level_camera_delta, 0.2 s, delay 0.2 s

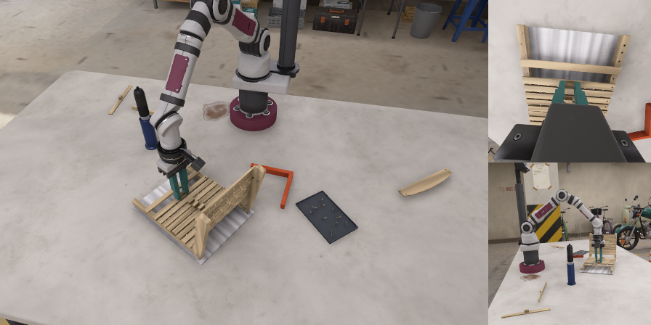R -175 714 607, 0 100 -1, 65 1 76, 17. Camera 765, 0 70 71, 100 1 0

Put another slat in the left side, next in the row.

R500502500500500500515
